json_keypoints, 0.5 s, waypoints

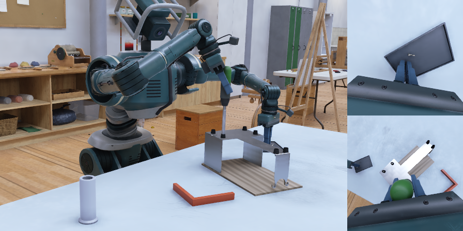R 446 -49 283, 39 27 -88, 58 -82 0, 32. L 381 373 15, 0 0 -100, 3 -100 0, 5. Base. Camera 1180 -1194 465, -63 75 -20, 76 65 2
{"right": {"points": [399.4, -81.1, 388.5, 430.7, -27.2, 282.6, 460.9, -69.9, 282.7]}, "left": {"points": [381.4, 373.7, 135.1, 381.5, 360.5, 15.1, 380.6, 385.9, 15.0]}, "base": [0.0, 0.0, 0.000]}

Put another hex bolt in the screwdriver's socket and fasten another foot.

{"right": {"points": [399.1, -82.4, 388.7, 439.2, -41.4, 282.8, 450.7, -57.7, 282.8]}, "left": {"points": [377.6, 374.2, 135.1, 377.8, 359.8, 15.1, 376.8, 387.5, 15.0]}, "base": [-0.1, 0.1, 0.000]}
